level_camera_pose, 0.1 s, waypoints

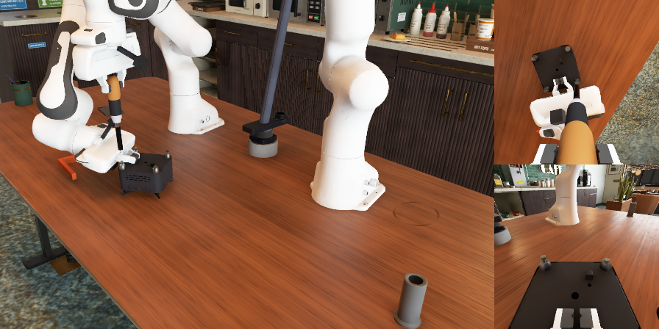R -310 514 1118, 95 25 -17, -17 0 -99, 5. L -328 298 1075, 0 100 0, -42 0 -91, 34. Camera 1368, 1 43 90, 100 -1 0
R423628529595525483483500401005 L418574519500600500458500409034

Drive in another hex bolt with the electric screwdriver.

R423630530595526483483500401008 L418575519500600500459500409029
